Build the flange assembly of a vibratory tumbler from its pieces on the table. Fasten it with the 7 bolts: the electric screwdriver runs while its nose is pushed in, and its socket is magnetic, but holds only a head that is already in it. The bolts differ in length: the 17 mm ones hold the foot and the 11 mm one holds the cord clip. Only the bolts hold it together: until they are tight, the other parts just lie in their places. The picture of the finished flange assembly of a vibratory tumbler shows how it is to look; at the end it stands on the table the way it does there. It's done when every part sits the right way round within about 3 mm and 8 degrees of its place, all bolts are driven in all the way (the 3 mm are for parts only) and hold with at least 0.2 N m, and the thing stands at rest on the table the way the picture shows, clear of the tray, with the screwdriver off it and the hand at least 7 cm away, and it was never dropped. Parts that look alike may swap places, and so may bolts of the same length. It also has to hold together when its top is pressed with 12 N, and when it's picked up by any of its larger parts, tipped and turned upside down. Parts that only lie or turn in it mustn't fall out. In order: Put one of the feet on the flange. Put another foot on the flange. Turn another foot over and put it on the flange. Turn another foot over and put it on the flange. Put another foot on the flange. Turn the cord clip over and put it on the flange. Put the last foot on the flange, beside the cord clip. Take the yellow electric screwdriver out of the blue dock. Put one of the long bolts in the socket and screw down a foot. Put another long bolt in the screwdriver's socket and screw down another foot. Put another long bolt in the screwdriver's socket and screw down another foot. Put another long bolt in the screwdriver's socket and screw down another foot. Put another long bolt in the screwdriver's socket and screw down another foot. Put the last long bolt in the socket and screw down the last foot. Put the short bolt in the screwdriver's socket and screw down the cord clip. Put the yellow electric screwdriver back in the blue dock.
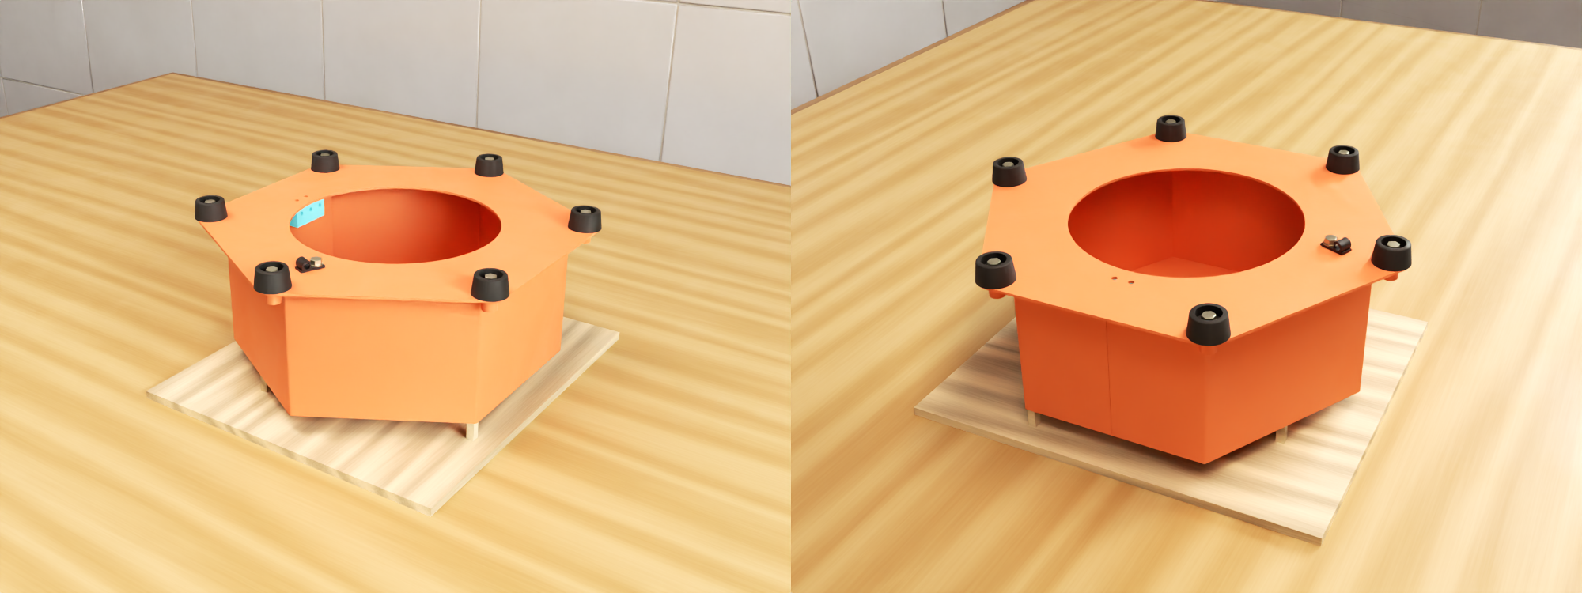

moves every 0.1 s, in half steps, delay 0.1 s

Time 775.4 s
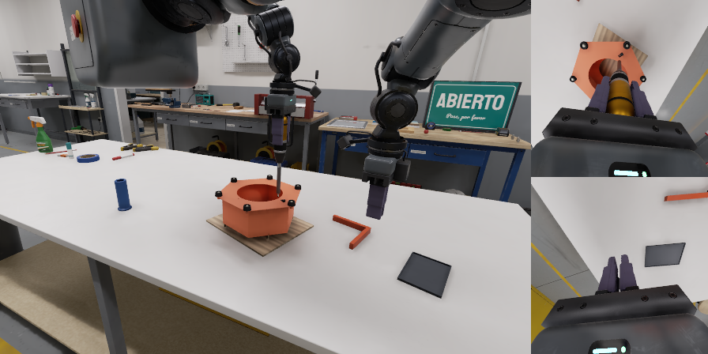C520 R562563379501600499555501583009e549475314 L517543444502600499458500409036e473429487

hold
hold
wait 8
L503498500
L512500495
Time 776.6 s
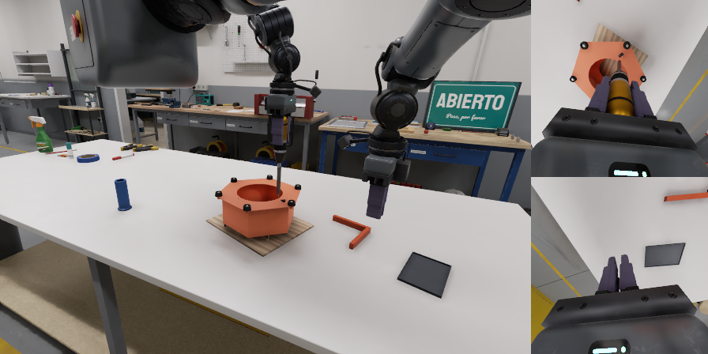C520 R562563379501600499555501583009e549475314 L517543444502600499458500409036e473429487

L521502490
L518506493
L509508498
R498500501
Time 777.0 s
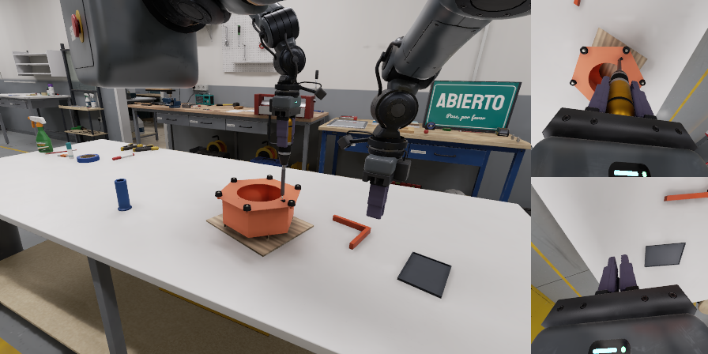C520 R562563379501600499555501583009e549475314 L521544442502600499458500409036e475430485

hold
hold
hold
L500498500
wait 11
L500498500
L499500498
L499502498
L500502500e502510506
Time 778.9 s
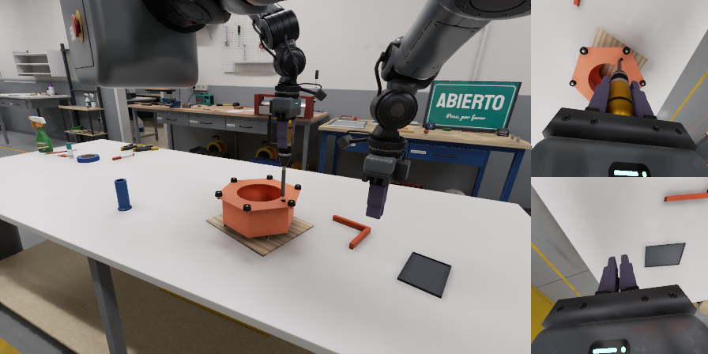C520 R562563379501600499555501583009e549475314 L521545442502600499458500409036e475431485

L501502502
L501502502e502514509
hold
hold
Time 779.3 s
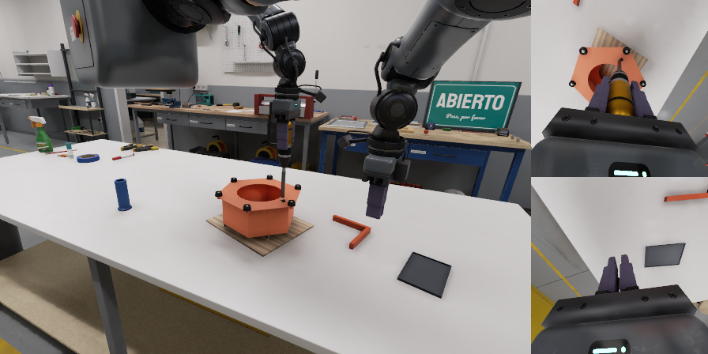C520 R562563379501600499555501583009e549476314 L521546443502600499458500409036e476433487

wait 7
L500498500
hold
hold
L500498500
hold
hold
hold
hold
hold
L500498497
L500500497
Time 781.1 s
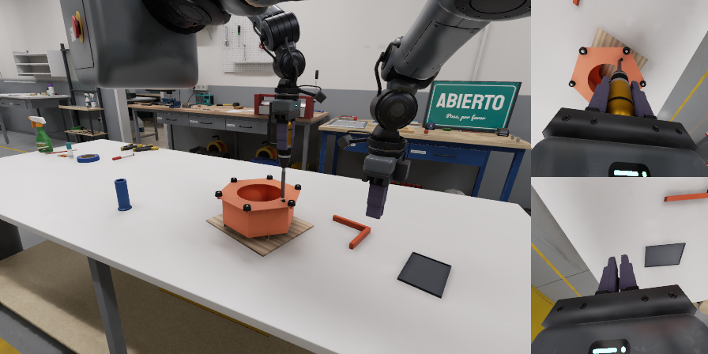C520 R562563379501600499555501583009e549476314 L521546442502600499458500409036e476434487

L500502500
L500502500
L500502500
hold
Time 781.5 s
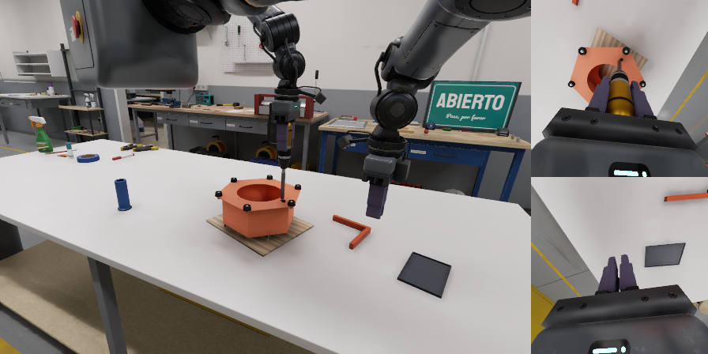C520 R562563379501600499555501583009e549476314 L521547442502600499458500409036e476434487

hold
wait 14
L501502502
hold
L500500503
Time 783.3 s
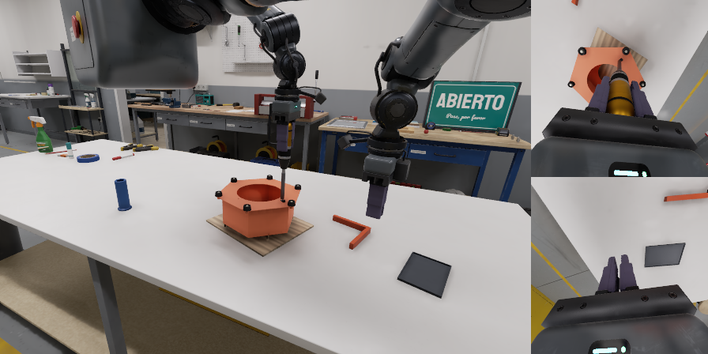C520 R562563379501600499555501583009e549476314 L521547442502600499458500409036e476434487

L498500504
hold
L500502503
L500500503
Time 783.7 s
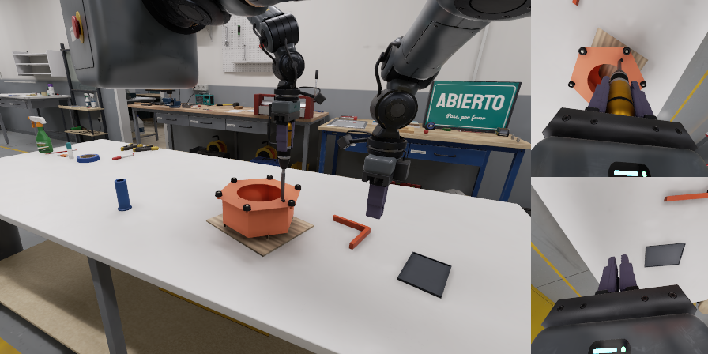C520 R562563379501600499555501583009e549476314 L520547443502600499458500409036e476434487

hold
hold
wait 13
L502502499
L503502497
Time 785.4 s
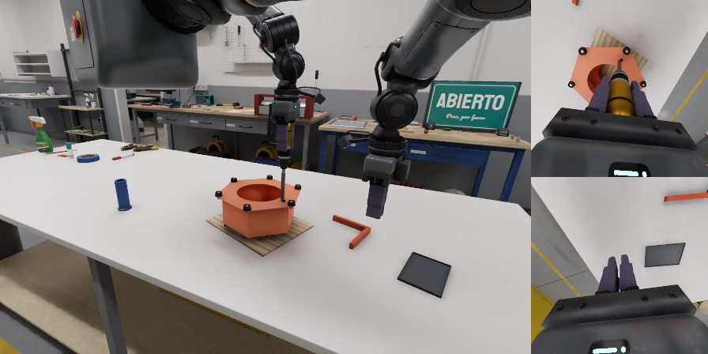C520 R562563379501600499555501583009e549476314 L521547443502600499458500409036e476434488

L500504497
hold
L499504498
L500504500
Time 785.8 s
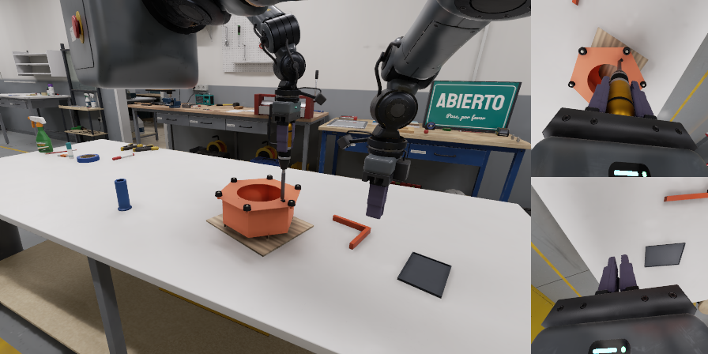C520 R562563379501600499555501583009e549476314 L521547443502600499458500409036e476435487

L500506500
L500506500
hold
hold
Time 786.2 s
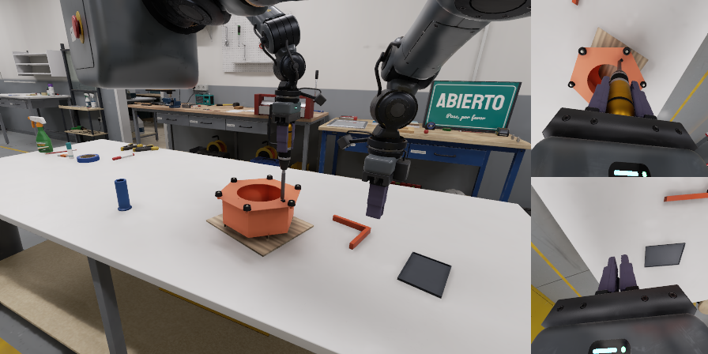C520 R562563379501600499555501583009e549476314 L521548443502600499458500409036e476435487

L500506500
hold
L500506500
hold
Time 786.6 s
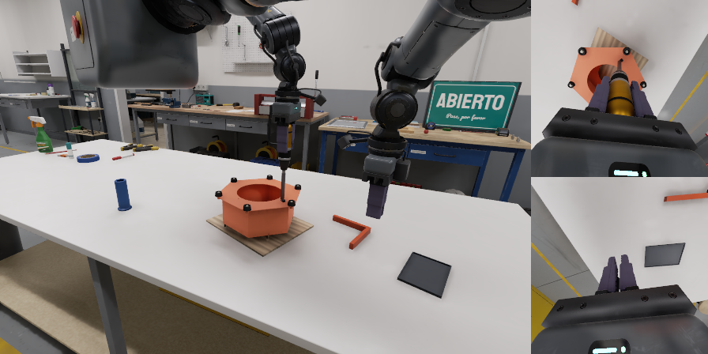C520 R562563379501600499555501583009e549476314 L521548443502600499458500409036e476435487

hold
hold
hold
hold
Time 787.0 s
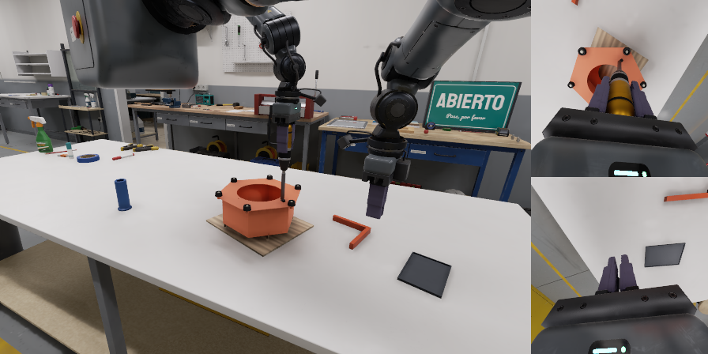C520 R562563379501600499555501583009e549476314 L521548443502600499458500409036e476435487

hold
hold
hold
hold
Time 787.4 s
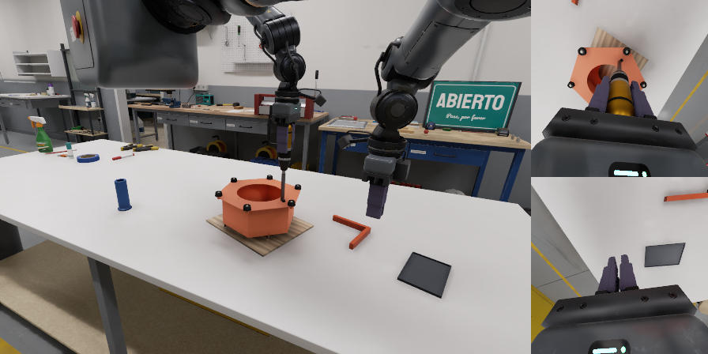C520 R562563379501600499555501583009e549476314 L521548443502600499458500409036e476435487

hold
hold
hold
hold
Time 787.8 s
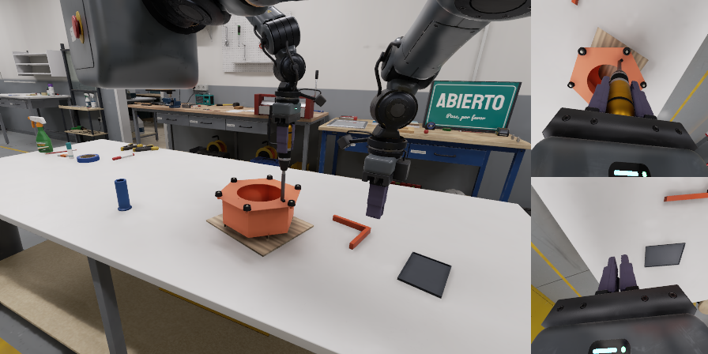C520 R562563379501600499555501583009e549476314 L521548443502600499458500409036e476435487

hold
hold
hold
hold
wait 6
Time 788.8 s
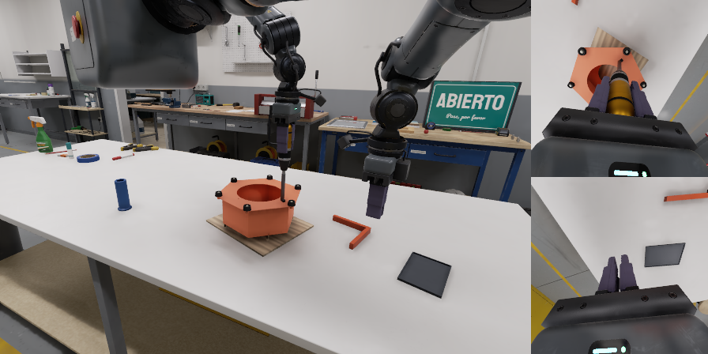C520 R562563379501600499555501583009e549476314 L521548443502600499458500409036e476435487

hold
hold
hold
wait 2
L500506500
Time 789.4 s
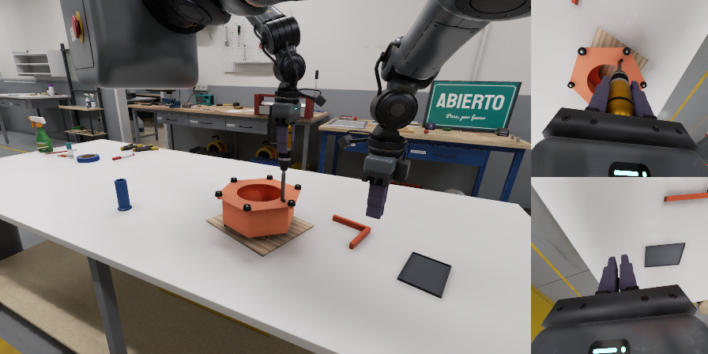C520 R562563379501600499555501583009e549476314 L521548443502600499458500409036e476435487

hold
L499506498
L499506498
L500506500
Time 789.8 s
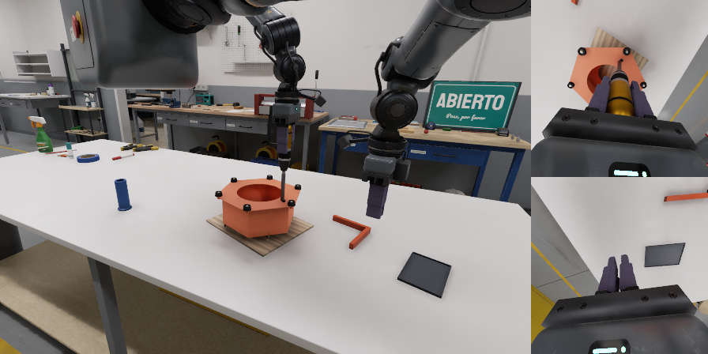C520 R562563379501600499555501583009e549476314 L521549443502600499458500409036e476435487

hold
L500506500
hold
L500508500
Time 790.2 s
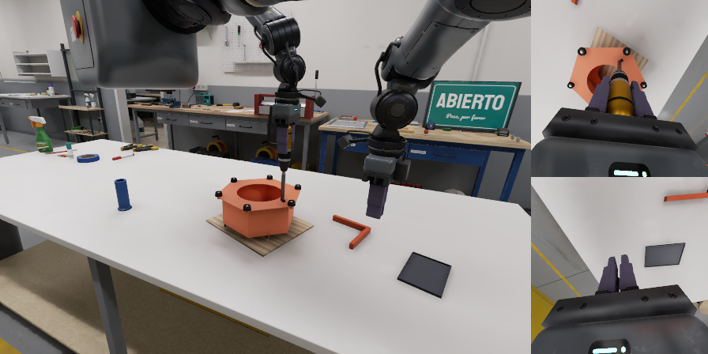C520 R562563379501600499555501583009e549476314 L521549443502600499458500409036e476436487

hold
hold
L499506498
hold
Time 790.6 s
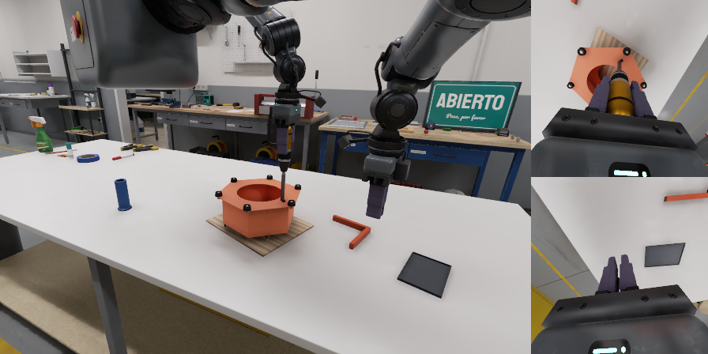C520 R562563379501600499555501583009e549476314 L521549443502600499458500409036e477436487

hold
hold
L502508499
hold
hold
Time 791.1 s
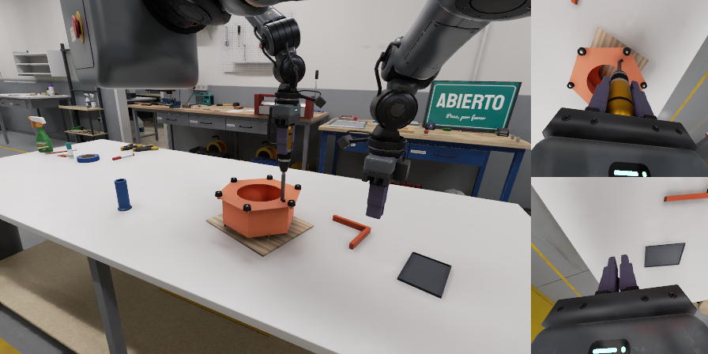C520 R562563379501600499555501583009e549476314 L521549443502600499458500409036e477436487

hold
hold
hold
hold
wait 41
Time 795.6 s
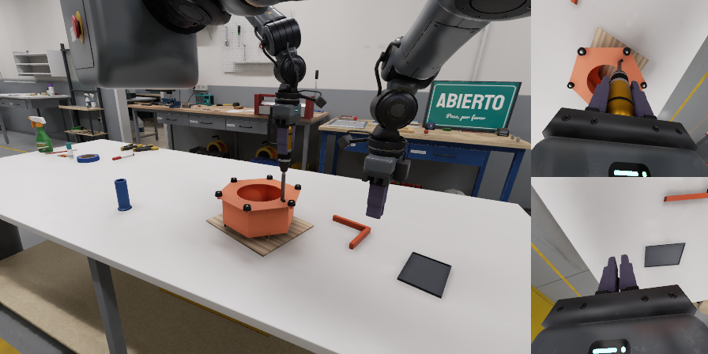C520 R562563379501600499555501583009e549476314 L521549443502600499458500409036e477436487

hold
hold
hold
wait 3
L499498498
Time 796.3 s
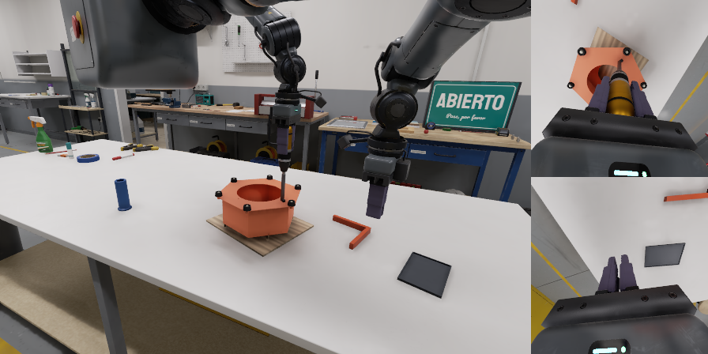C520 R562563379501600499555501583009e549476314 L521549443502600499458500409036e477436487

L500480500
L495460510
L488436523
L478434542
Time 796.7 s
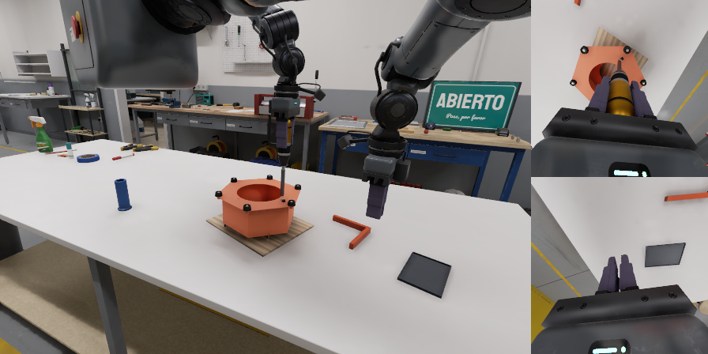C520 R562563379501600499555501583009e549476314 L520543444502600499458500409036e475433488

L469448566
L464462578e446462557
L465470577
L469476566
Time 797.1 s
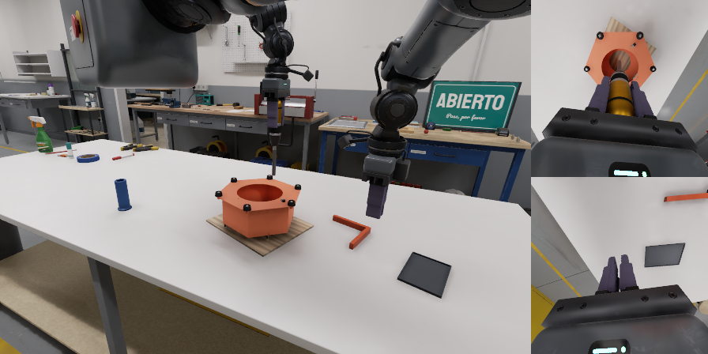C520 R562563379501600499555501583009e549475314 L513532459502600499458500409036e464424499

L472480553
L478484542
L486488530
L491494518
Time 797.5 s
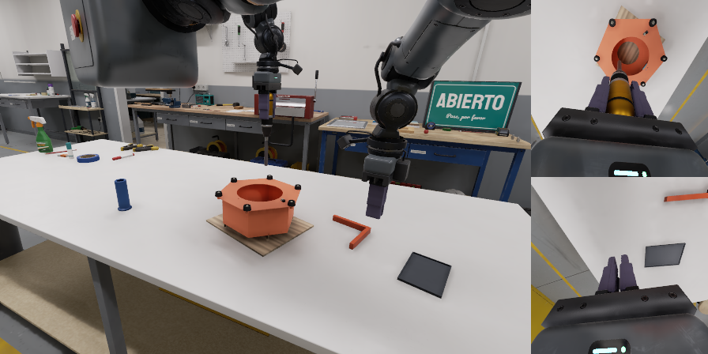C520 R562563379501600499555501583009e549475314 L507529470502600499458500409036e454420508

L496496508
hold
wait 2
B499500501
B496503507
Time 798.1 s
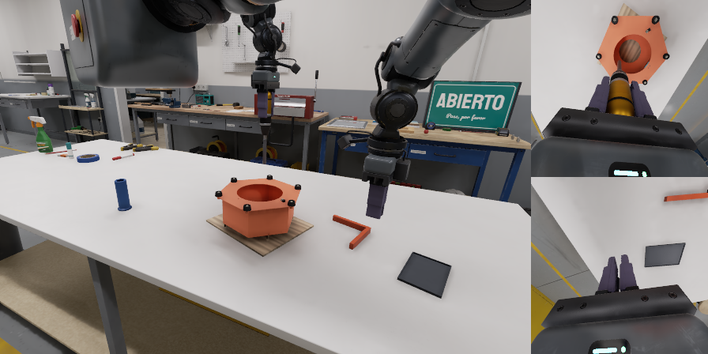C520 R562563379501600499555501583009e549475314 L507528471502600499458500409036e452419509

B489509518
B480516532
B471522544
B464526554
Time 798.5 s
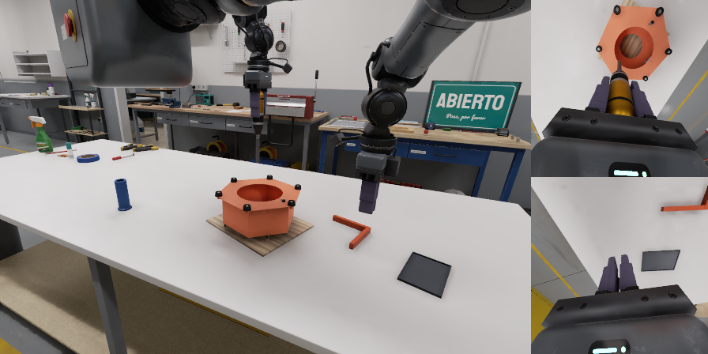C520 R558563386501600499551501586009e548475320 L498528475502600499463500407036e441419510

B458530562
B454532569
B452533573
B452534574
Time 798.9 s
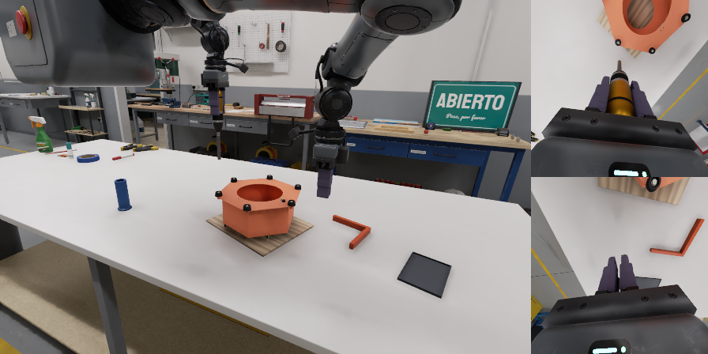C520 R537563407501600499534501594009e540475340 L462528483502600500481500402036e400419507

B453534572
B455532569
B459529563
B464525554
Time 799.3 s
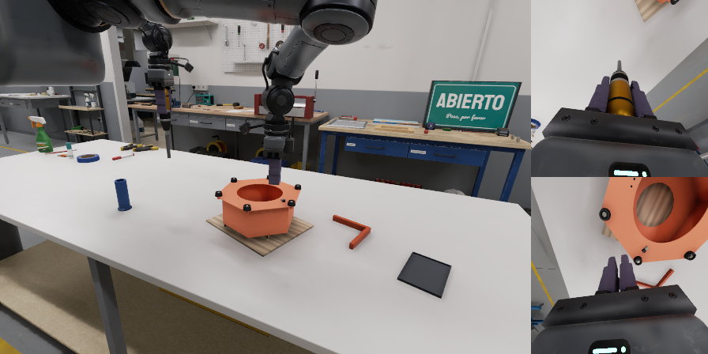C520 R508564426501600499512501599009e526475362 L418528484502600500503500400036e353419494

B471521544
B479515533
B488509520
hold
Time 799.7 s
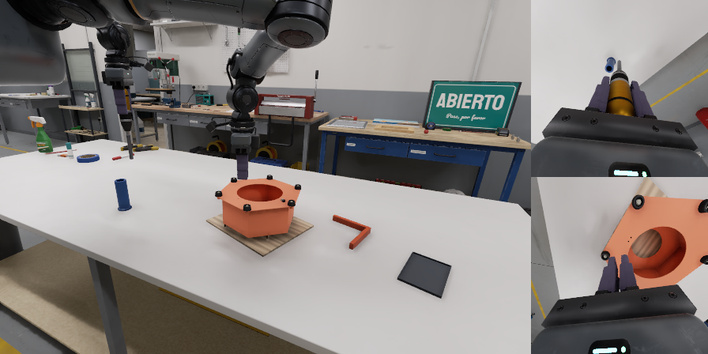C520 R490564434501600499499501600009e515475374 L392528479502600501516500401036e325419480

hold
hold
hold
hold
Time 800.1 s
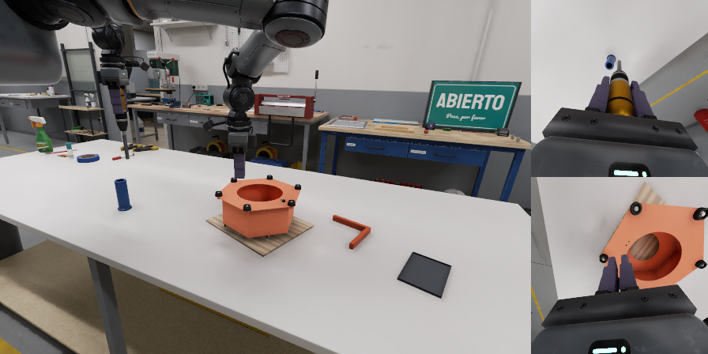C520 R488563436501600499497501600009e514475375 L389528479502600501518500402036e323419478

hold
hold
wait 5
E492500
E475500
